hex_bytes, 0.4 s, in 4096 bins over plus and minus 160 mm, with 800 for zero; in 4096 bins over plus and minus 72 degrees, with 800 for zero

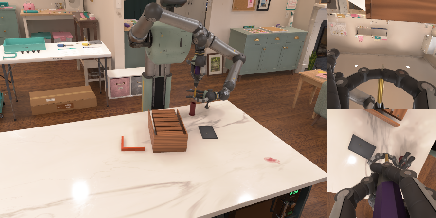R 249 632 1660, 4 100 -3, -62 5 78, 23, tips 0 -10 144, 23 -9 141, 0 31 146, -23 -9 141. L 240 776 1668, -92 -3 -39, 39 -1 -92, 0, tips 0 9 128, 23 -78 145, 0 -5 130, -23 -78 145. Base. Camera 1729, 2 46 89, 100 -5 0

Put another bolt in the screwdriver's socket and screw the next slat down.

800800800800800800EF18008008008008008008008008008008008008108027FA8008147F5FFF800800800800800800800800800800800800800800800
